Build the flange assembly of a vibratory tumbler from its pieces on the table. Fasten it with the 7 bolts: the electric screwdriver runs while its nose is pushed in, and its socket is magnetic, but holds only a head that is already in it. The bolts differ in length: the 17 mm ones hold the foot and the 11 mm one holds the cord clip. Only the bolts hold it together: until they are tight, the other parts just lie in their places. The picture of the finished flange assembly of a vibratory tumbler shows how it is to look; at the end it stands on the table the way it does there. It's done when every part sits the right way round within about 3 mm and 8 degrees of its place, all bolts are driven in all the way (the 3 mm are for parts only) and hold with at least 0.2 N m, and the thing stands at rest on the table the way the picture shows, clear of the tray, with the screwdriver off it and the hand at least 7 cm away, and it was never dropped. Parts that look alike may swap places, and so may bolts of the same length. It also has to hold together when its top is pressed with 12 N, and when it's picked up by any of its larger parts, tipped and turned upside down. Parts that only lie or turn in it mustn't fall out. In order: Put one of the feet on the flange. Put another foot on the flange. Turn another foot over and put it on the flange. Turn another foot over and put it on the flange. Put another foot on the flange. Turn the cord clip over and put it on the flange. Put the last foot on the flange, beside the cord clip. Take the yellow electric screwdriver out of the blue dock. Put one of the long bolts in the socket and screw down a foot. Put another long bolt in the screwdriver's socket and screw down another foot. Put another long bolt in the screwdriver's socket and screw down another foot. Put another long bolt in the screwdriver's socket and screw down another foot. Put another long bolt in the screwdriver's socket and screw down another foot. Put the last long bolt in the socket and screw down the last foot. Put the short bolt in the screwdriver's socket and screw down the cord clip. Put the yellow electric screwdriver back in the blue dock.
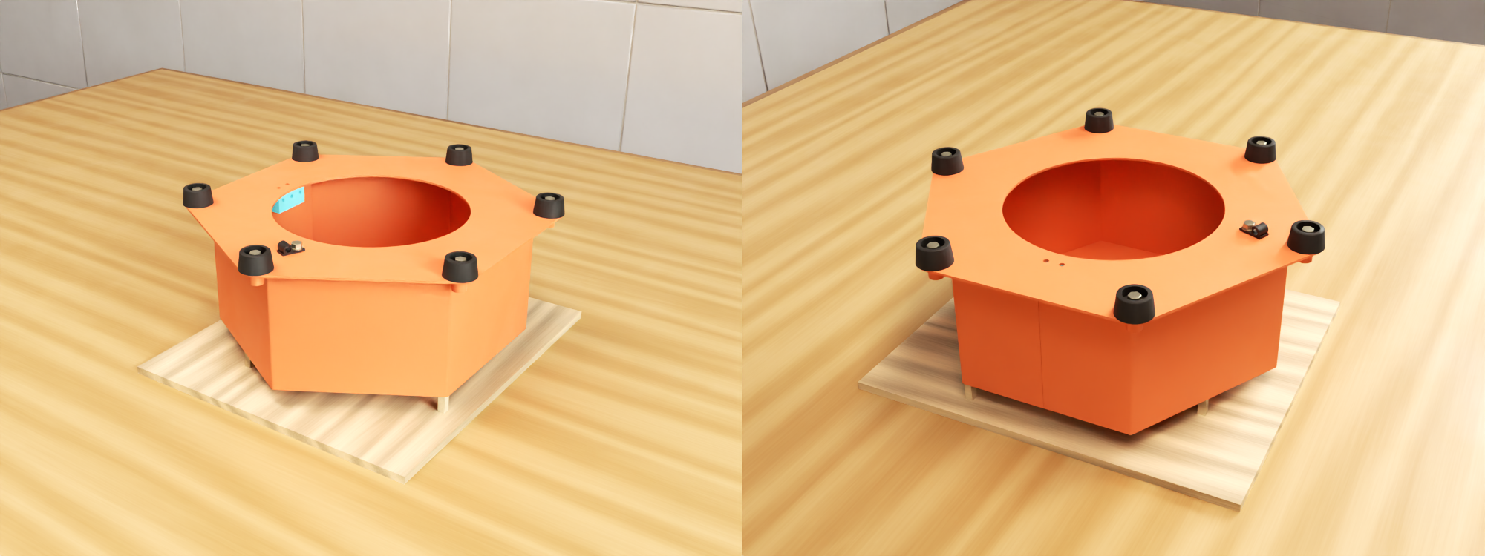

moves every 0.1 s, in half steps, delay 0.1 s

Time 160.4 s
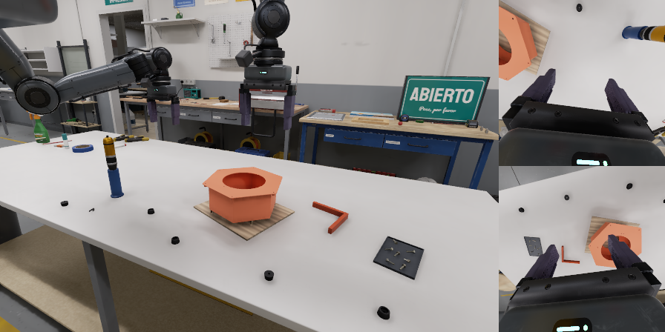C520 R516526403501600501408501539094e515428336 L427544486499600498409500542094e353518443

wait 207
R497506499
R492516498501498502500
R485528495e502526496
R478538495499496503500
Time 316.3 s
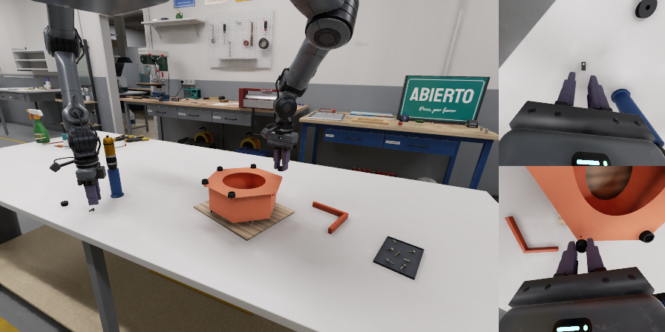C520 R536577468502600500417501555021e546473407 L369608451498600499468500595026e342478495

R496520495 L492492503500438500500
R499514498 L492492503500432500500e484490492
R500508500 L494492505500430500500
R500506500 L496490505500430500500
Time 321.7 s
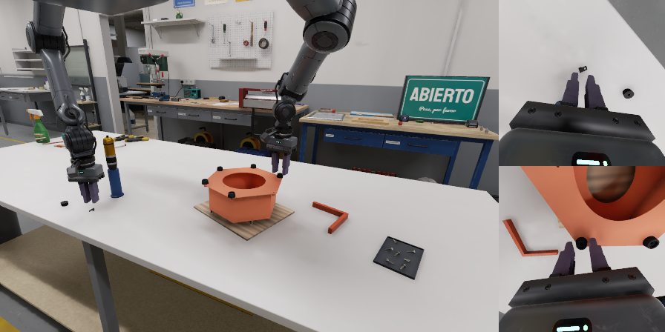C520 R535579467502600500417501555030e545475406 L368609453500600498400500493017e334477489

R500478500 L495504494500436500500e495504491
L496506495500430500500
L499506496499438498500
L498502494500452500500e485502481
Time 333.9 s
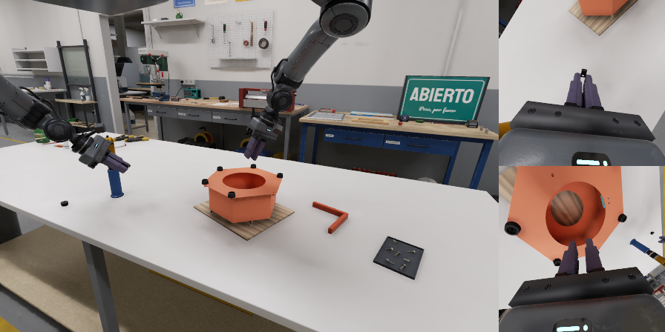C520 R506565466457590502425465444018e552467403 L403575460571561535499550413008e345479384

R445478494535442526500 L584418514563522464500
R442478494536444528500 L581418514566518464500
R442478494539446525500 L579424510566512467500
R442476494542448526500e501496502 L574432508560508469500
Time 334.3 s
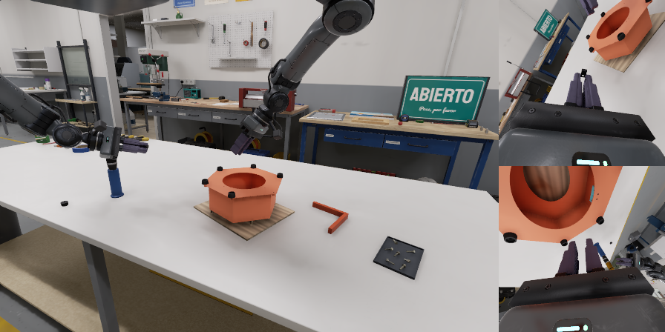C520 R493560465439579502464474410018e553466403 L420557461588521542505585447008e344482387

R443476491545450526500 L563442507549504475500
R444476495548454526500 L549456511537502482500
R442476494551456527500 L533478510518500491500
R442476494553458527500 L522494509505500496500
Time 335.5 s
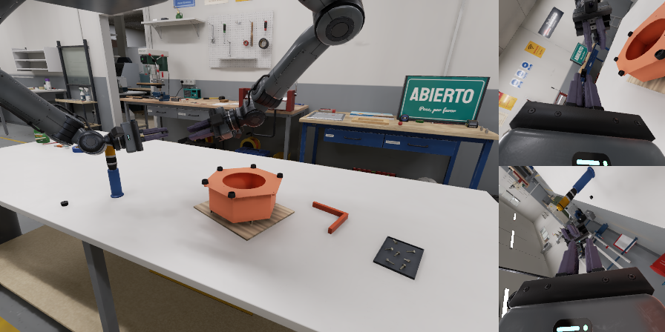C520 R457544458404530500526585455018e548471405 L435546463590491542520595478008e348490394

R452486497541490517500
R458496497529494511500
R466502498
R477504500
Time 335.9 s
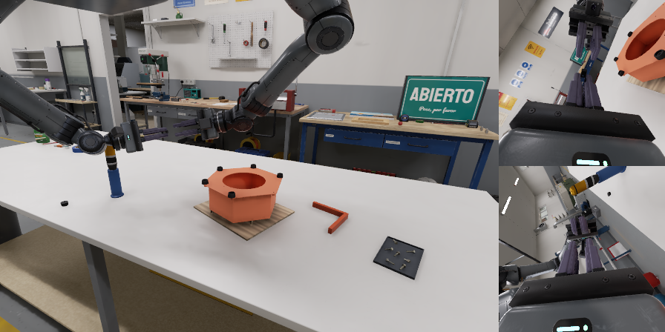C520 R447542456402519499519597482018e544475407 L435546463590491542520595478008e348490394

R490502500
R498500501500500500500
hold
hold
hold
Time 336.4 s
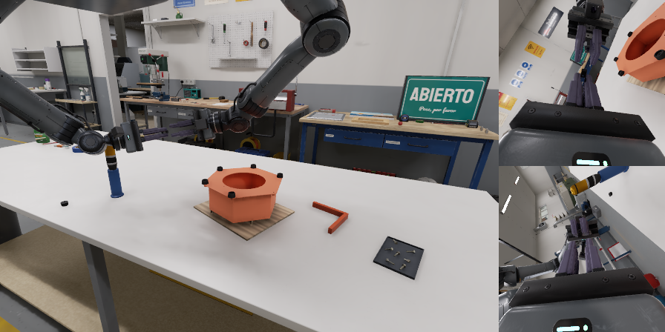C520 R445542456402519499519597482018e543476407 L435546463590491542520595478008e348490394

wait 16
R494502499
R484502499
R477502500
R478500501
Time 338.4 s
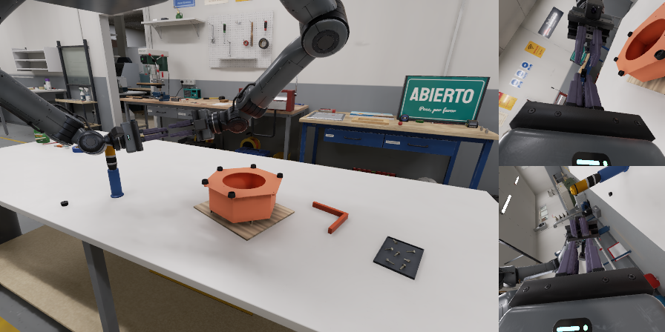C520 R444543456402519499519597482018e542477408 L435546463590491542520595478008e348490394

R486500501
R490502500
hold
R497500500
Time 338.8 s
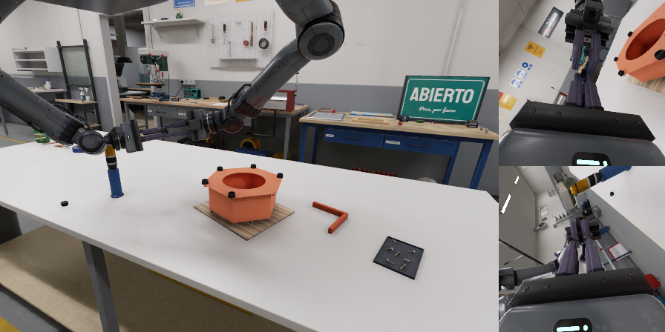C520 R440543456402519499519597482018e540478409 L435546463590491542520595478008e348490394

R500500500500500500482
hold
hold
hold
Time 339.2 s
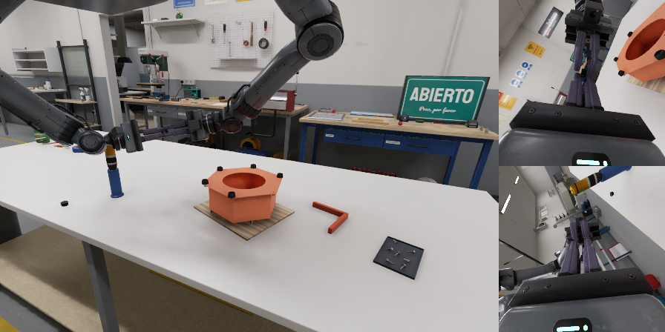C520 R440543456402519499519597482008e540478409 L435546463590491542520595478008e348490394

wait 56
E501500
E513500
E530500
E542500
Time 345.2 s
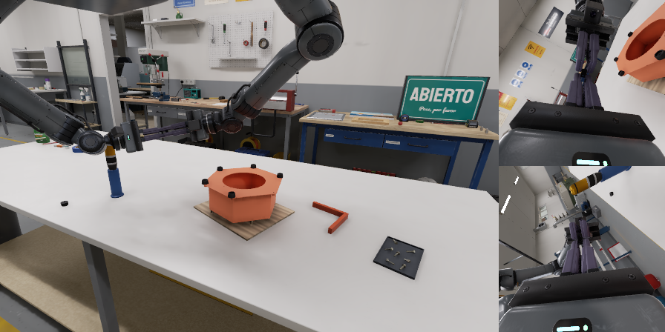C520 R440543456402519499519597482008e540478409 L435546463590491542520595477008e348490394

E536500
hold
hold
hold
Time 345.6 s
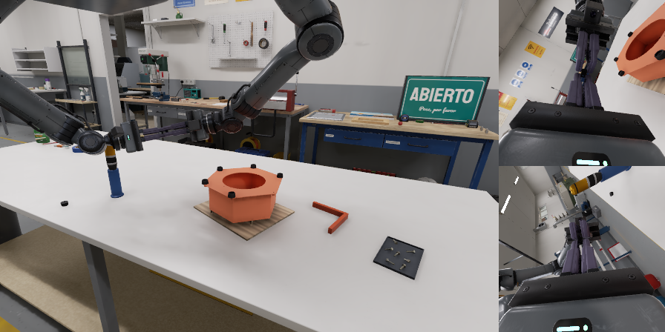C520 R440543456402519499519597482008e540478409 L435546463590491542520595477008e348490394

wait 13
L500500500501500502514
L500500500501500502509
hold
hold
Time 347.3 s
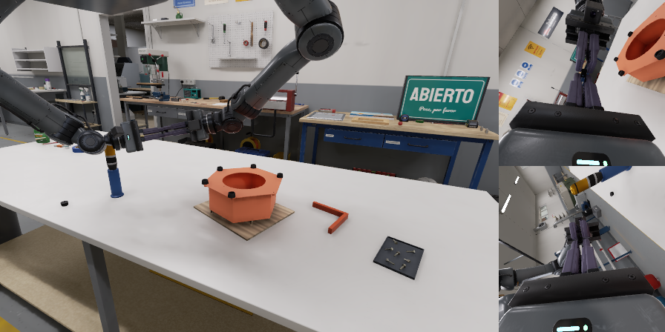C520 R440543456402519499518597482008e540478409 L435546463590491542520595478008e348490394

hold
L500500500
hold
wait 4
L491500496
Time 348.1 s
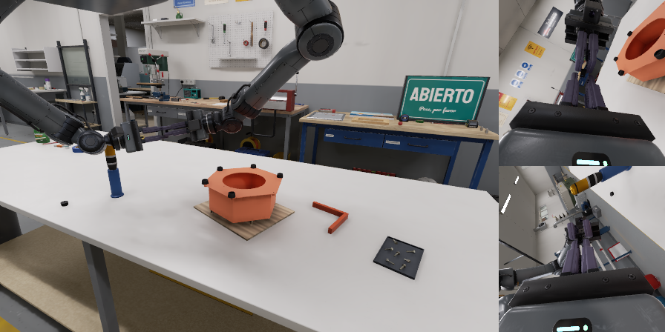C520 R440543456402519499519597482008e540478409 L435546463590491542519596478017e348490394

L476502488
R509500500501500497500 L453512484505500506500
R525500496502500495500 L433526488514500513521
R549512490508498485500 L420538494521500523500
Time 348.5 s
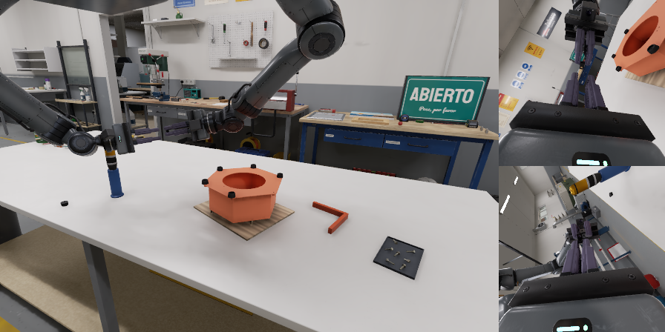C520 R441543456402520499520596483008e541478409 L427548461591493541516597481017e345488394

R570528484514494470500 L412548501526500532500
R586538478517492459500 L409552502526500541500
R592542477518490452500 L408552505524502546500
R594542476518490452500 L408554501520506551500
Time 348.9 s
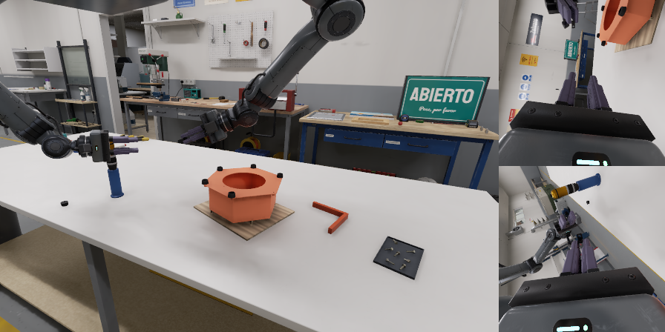C520 R457549452410543499543590494008e548468407 L408559460591510541490599499033e335483398

R595542475518488452500e529454487 L408556501517510554500
R596542472517484451500e526468480 L407558499514512558500
R600540471515484451500e521478475 L405560500513514559500
R601540472513482451500e518478482 L403558501510520562500
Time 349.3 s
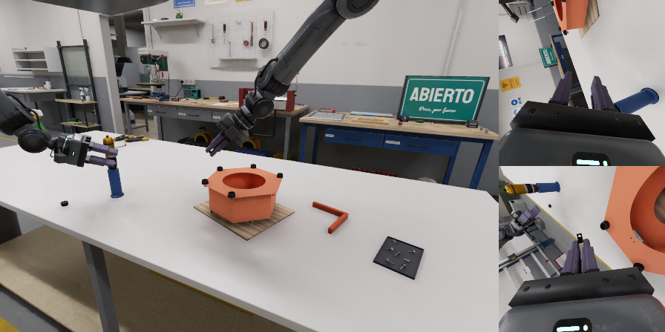C520 R477557446432573499573568511008e555458405 L388572460583542537451586514038e326475400

R600542475511482452500e511488487 L403556501505522565500e482476500
R599542478511480452500e507496487 L404552503501524567500e502492487
R602540476508480451500e506504486 L408550496497528567500e503496494
R598538476505480453500e502514483 L410548497493530565500e496500509
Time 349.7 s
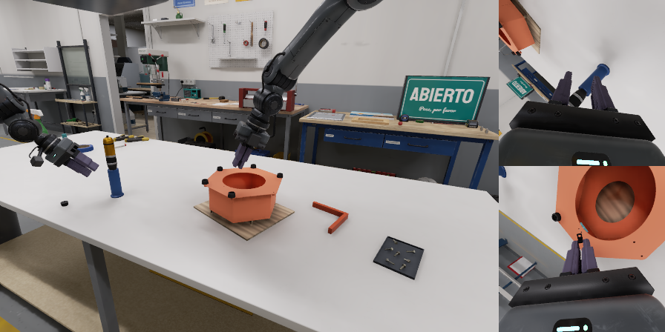C520 R498566440463593499589536528008e558455401 L366585460559577526420552529038e322470401

R590534478504482455500 L410546497489532562500e496510513
R578530482503484462500 L412544496486532559500
R563528487502486470500e496512500 L419540497482530557500
R537526494501492479500e495522494 L432536499485526549500
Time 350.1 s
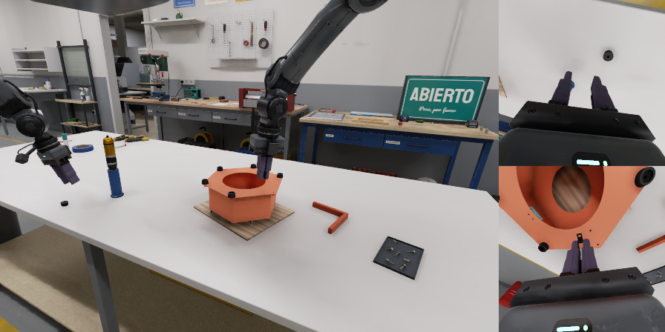C520 R516573435493600499591507541008e559456399 L346595459522597508413516547038e321471405

R515524494 L447538498487520536500
R503516496e496518493 L470536498491510523500
R501506502 L489528501496504509500
R500502500 L498518501
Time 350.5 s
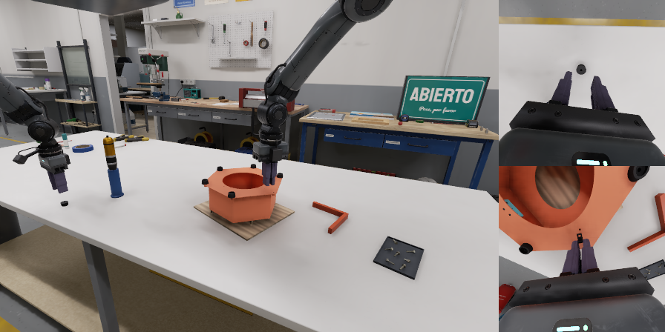C520 R519578434500600498590501543008e558460398 L336602459499600499418500557038e319475413

hold
hold
hold
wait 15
R499508503 L502510499
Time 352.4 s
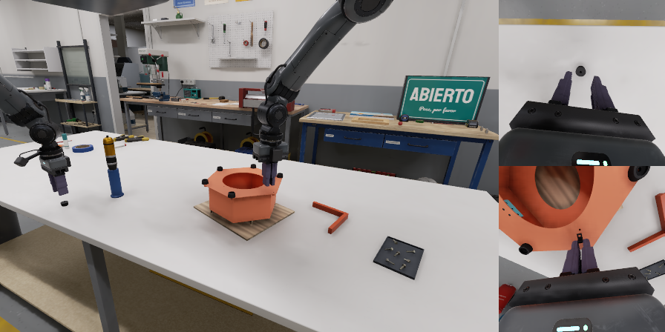C520 R519578434500600498591501542008e558461397 L336604459499600499418500557038e320476415

R498520505 L504526498
R500522504 L504534500
R502516504 L504536500
R501510502 L503530501
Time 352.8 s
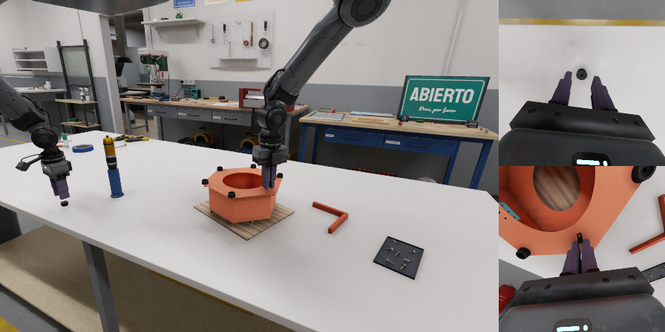C520 R519581435500600498591501542008e556463398 L337608459499600498418500557038e321480416

R500508500 L502522499
R499506498 L498514501
L498512501
L501510502
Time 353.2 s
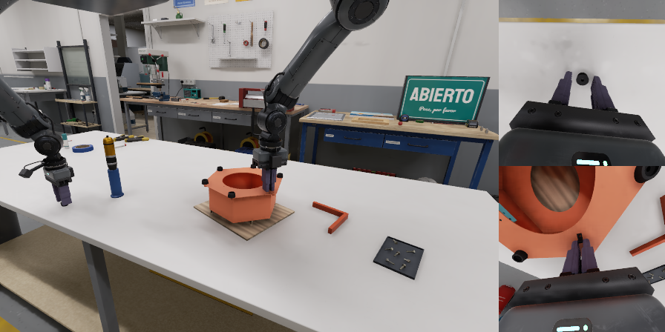C520 R519583435500600498591501543008e555464399 L337614459499600499418500557038e324483418

hold
hold
L499498498500500500476
hold
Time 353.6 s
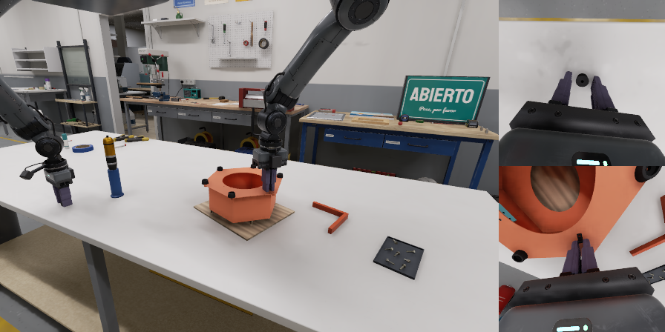C520 R519583435500600498591501543008e556464399 L337615459499600499418500557038e324484418

hold
hold
hold
hold
hold
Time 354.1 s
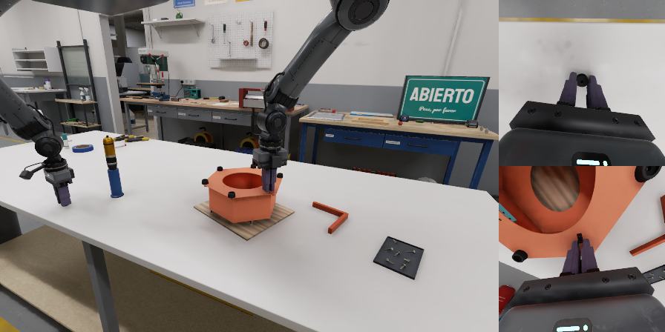C520 R519583435500600498591501543008e556464399 L337615459499600499418500557022e324484418

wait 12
R500500500500498500515 L500498500
R500500500500498500507 L499484498
R500500500500500500500 L499468498
L499464498
L500470500
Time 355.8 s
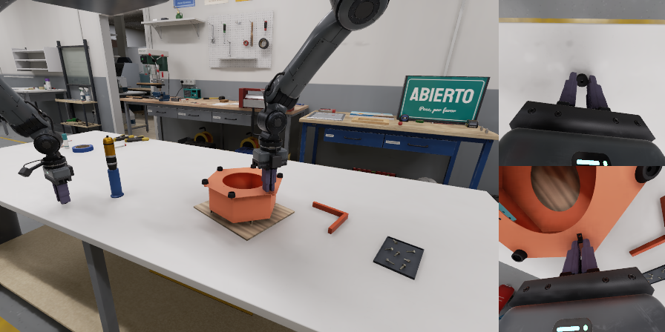C520 R519583435500600498590501543008e556464399 L337611459499600499418500557022e323481417

L503484501
L501496502
hold
hold
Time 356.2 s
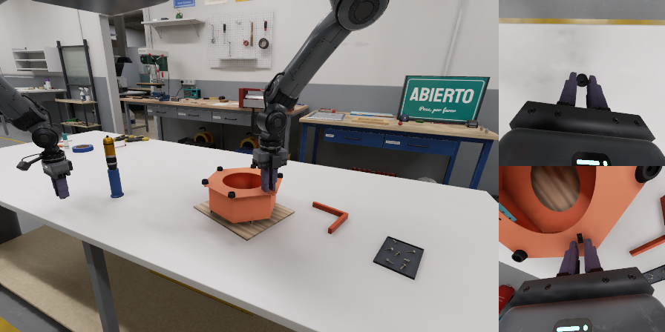C520 R519583435500600498590501543015e556464399 L337607459499600499418500557022e321479415

hold
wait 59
R500488500 L507492510495502498500
R498470501500500500517 L515482524489506492500
R476460506514500509500 L527470547480510483500
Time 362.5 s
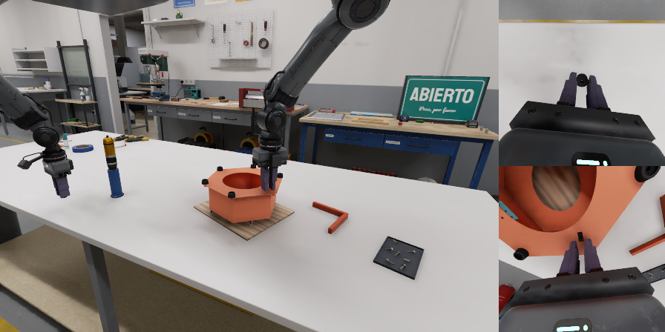C520 R519581435500600498590501543015e556464398 L338606460501600496419503558022e321479416

R439456509532500522500 L535458563470514477500
R411460510546500532500 L537446571467516476500
R393466515553500538500 L537438575470516477500
R387470512557502540500 L536436578475516477500e503496627
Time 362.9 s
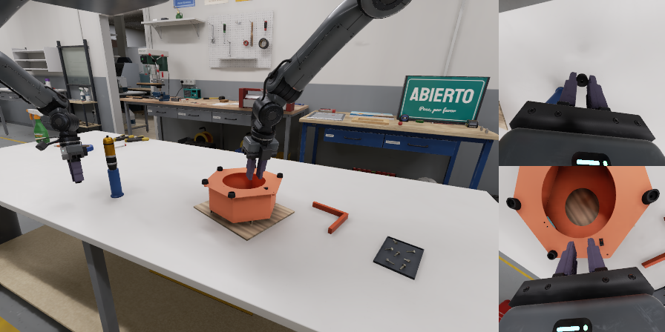C520 R505573436482595524590506544030e562461386 L345596474515596476428527563022e319482435

R389468508560502541500e486556399 L539438579480516479500e501474632
R393464506560500541500 L541436578483518480500e504460633
R398460508559500539500 L542436575484518479500e514458626
R397460511559502539500 L542436577487516480500e526460615
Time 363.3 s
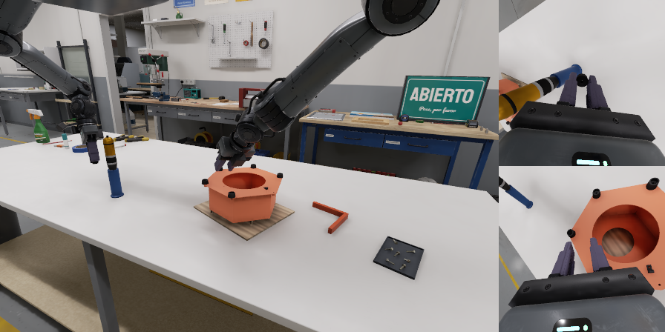C520 R482567437457568560587513548032e559472367 L354582491525588460442547567022e319477463

R395462507560502541500 L542436577487516480500e537462605
R407464503554500535500 L537440566490514480500e539470588
R427468502543500527500 L531446556492512484500e534478566
R440472502535500524500 L530452545493512486500e535478558
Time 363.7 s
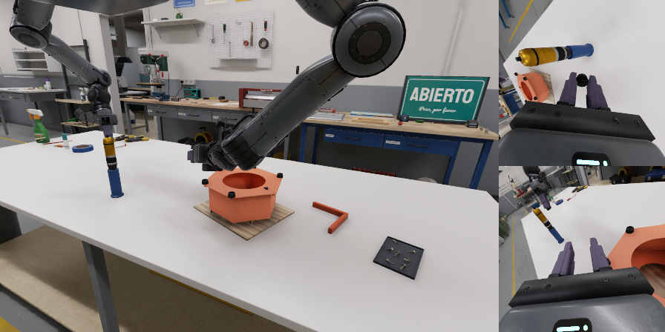C520 R461561438445526579583516553032e548488363 L362568507532580449458560568022e326469486

R452480503526500520500 L529458539495510487500e536472556
R463486508517502511500 L526460536495508487500
R472492510511502508500 L524464533496508488500
R476494510510500506500 L525466530496508488500
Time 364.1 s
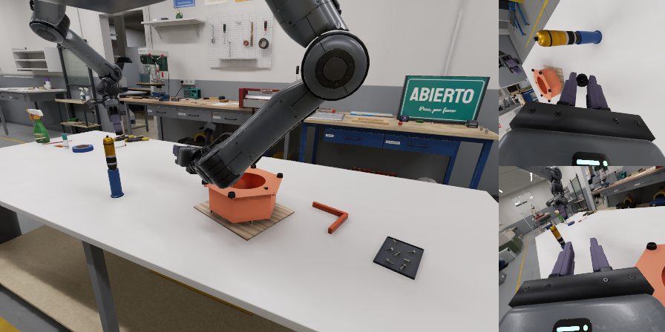C520 R452558440443504582582516555032e537497364 L368559516536574444469567568022e334464498

R480494510507500505500 L525462530495510487500
R488498511 L527460531495510487500
R489500510 L530458527495510487500
R494500510 L531462525496510484500
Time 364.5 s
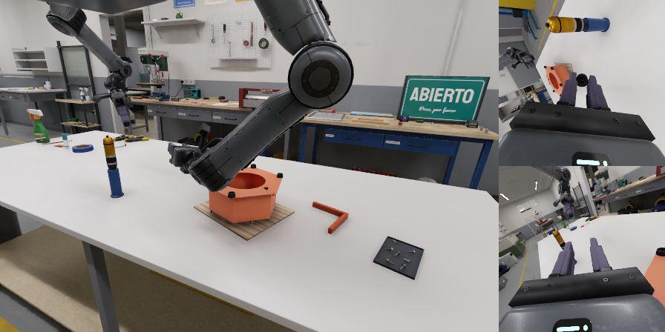C520 R448557442443499582581517556032e532501365 L373550523540569439481571568022e343457508

R497500506 L534472523494512480500
L542482521495512478500e589496541
L548488522498512479500e590500534
L542490521498514479500
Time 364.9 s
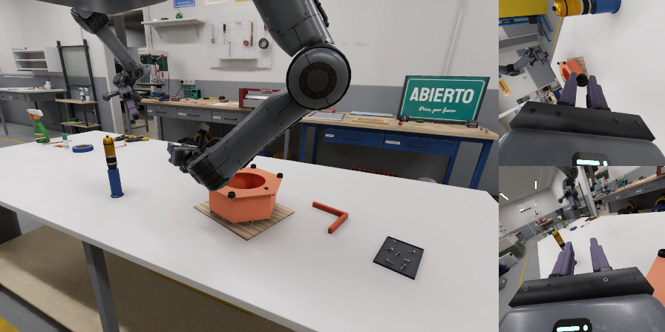C520 R447557443443499582581517556032e531501366 L382545529544560433499575567022e358454517

L560488507497516468500e556496516
L587488484494520454500
L594494455495522451500
L587498432498518454500
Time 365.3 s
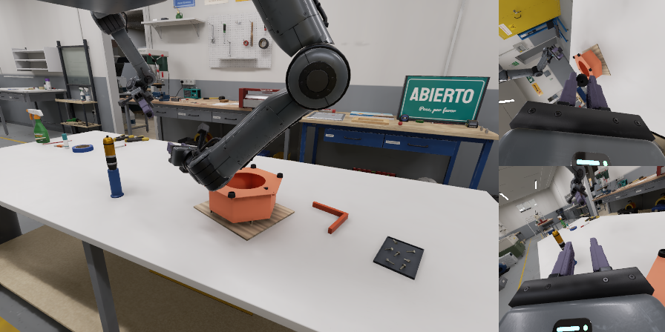C520 R447557443443499582581517556032e531501366 L394542530548548426524574563022e373454521

L573498419498512458500
R497500499 L563496413498508462500
L557496407500508466500
L551496403502506470500
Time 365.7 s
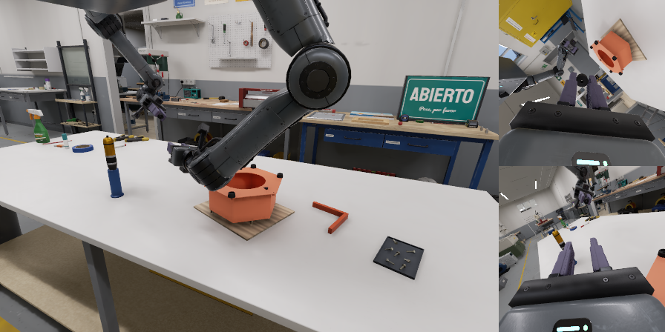C520 R447557443443500582581517556032e532501366 L414543511553528420556559558022e369458519

L548496403501504472500
L546496406502504474500
L544502407502502474500
L540508404503502476500
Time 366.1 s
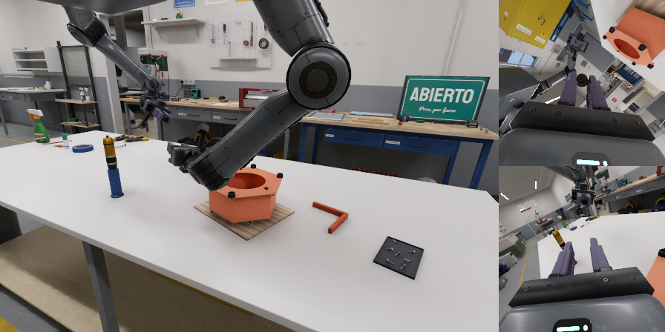C520 R447557443443500582581517556032e532501366 L425542489554517418570545555022e356465512

L536520405502502478500
L536534409502500478500
L535542416502500478500
L529546422501500481500
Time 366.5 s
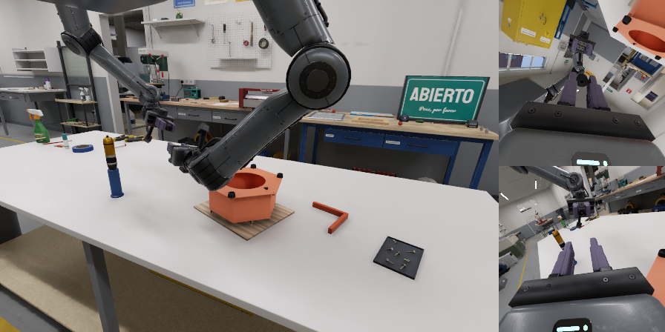C520 R447557443443500582581517556032e531501366 L434548469555508417578531555022e354474505

L526542432502500486500
L523534441503500489500
L522520455503500494500
L517508468501500497500
